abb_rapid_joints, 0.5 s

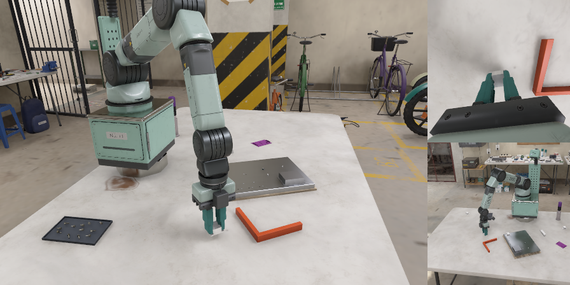R joints 33 58 -7 100 16 23 -5, 380 -335 796, 0 0 -100, 73 68 0, 23. Camera 550 -932 1271, -25 89 -37, 97 26 -2
MoveAbsJ [33.4,58.0,-7.3,99.7,16.2,23.1,-4.7], vmax, fine, tool0;
g_MoveTo 22.8;

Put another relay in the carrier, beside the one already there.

MoveAbsJ [30.3,51.9,-4.8,107.3,10.9,21.0,-11.6], vmax, fine, tool0;
g_MoveTo 19.1;
